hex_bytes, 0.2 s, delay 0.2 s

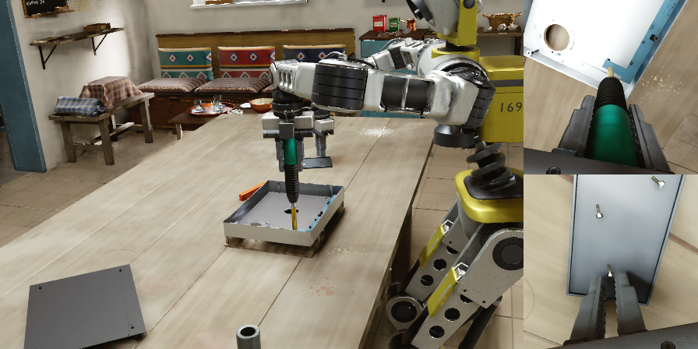R 154 608 1828, 0 100 0, -34 0 94, 11. L 34 438 1237, 0 100 0, 99 0 -16, 31. Base. Camera 647, -3 34 94, 100 7 0

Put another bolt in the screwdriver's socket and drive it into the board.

8067FF855801800818E617FF7FF820800800800FFF800800800
